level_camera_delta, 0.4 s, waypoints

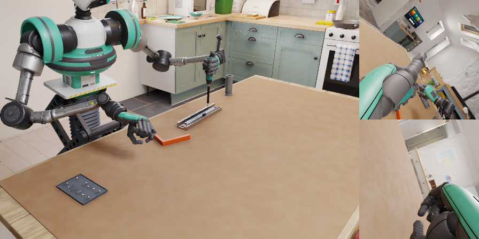R -119 572 1064, 27 77 -58, 92 -38 -8, 1, tips 18 35 106, 18 59 108, 6 43 74, -10 40 66, -22 39 60. L 89 379 1484, -87 -2 -49, -49 -2 87, 0, tips 65 -96 79, 22 -51 85, 5 -48 85, -12 -46 83, -30 -56 82. Base. Camera 658, 0 41 91, 100 -1 0

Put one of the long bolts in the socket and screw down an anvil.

R440510460528518496499t500499500i500500501m500500500r500500499l500500499 L508530540500494500500t500500500i500500497m500500497r500499498l500500500 B500500500
